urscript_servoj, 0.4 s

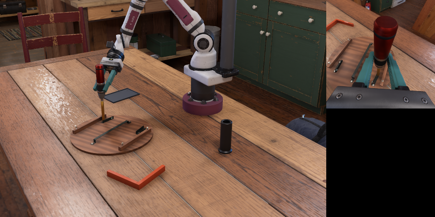R joints 38 33 123 69 65 11, 422 -77 913, 66 53 -53, 62 -78 0, 30. Camera 964 1347 1509, -45 -79 -41, -86 50 -2
servoj([0.6679, 0.5784, 2.1393, 1.2078, 1.1418, 0.1921])
rq_move(158)

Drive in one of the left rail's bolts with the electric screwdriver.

servoj([0.6674, 0.5641, 2.1375, 1.1954, 1.1452, 0.2115])
rq_move(255)
